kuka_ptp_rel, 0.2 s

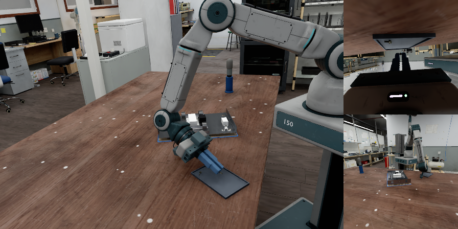R joints 40 63 9 95 31 76 20, 446 -95 38, -22 86 -47, -97 -25 0, 6. Torso joints 524. Base. Camera 864 394 497, -45 -80 -40, -85 52 -7

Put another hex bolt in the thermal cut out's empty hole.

PTP_REL {A1 0.29, A2 -2.70, A3 -0.61, A4 2.22, A5 0.19, A6 -1.07, A7 0.44}
GRIP(5.3)
